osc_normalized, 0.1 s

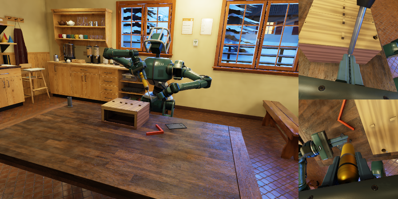R 425 7 1124, 8 45 -89, -19 -87 -45, 31. L 442 99 965, -14 -79 -60, -98 18 0, 1. Base. Camera 1799 502 1369, -92 -29 -27, -32 95 5

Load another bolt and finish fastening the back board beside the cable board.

[0.000, 0.000, 0.000, 0.000, 0.000, 0.000, 1.00, 0.001, -0.001, -0.007, 0.000, 0.000, 0.000, 0.71, 0.000, 0.000, 0.000]
